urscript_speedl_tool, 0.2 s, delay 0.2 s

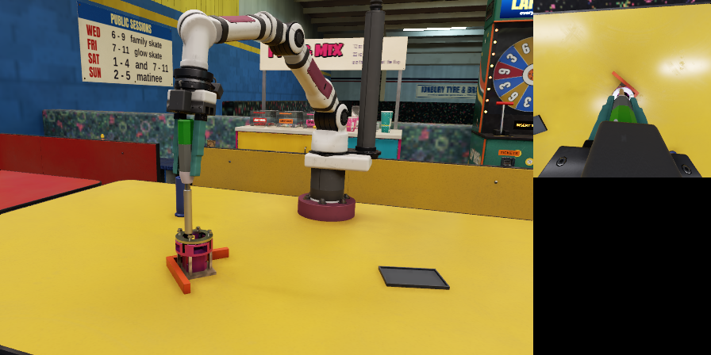R -141 129 700, -7 99 -13, -88 0 47, 28. Camera 340, 0 20 98, 100 -2 0

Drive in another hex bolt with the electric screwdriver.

speedl(in_tool([0.005, -0.009, 0.003, 0.00, 0.00, 0.00]), a=5)
rq_move(254)
